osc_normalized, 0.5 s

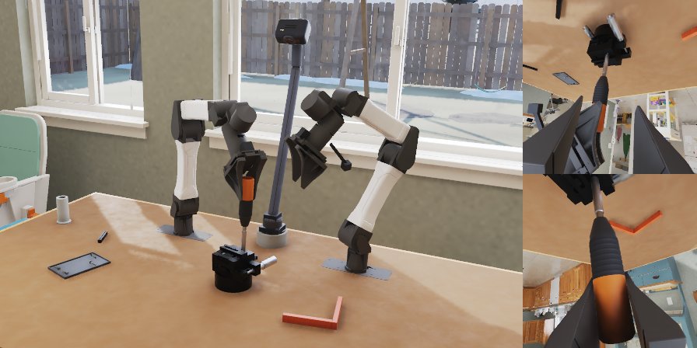R 295 50 256, 42 56 -71, -82 57 -4, 36. L 205 167 291, 43 -50 -76, 75 66 0, 64. Camera 1555 667 728, -87 -40 -28, -42 91 2

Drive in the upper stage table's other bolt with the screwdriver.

[0.013, -0.026, -0.019, 0.043, 0.021, 0.005, 0.31, 0.000, 0.000, 0.000, 0.000, 0.000, 0.000, -0.70]
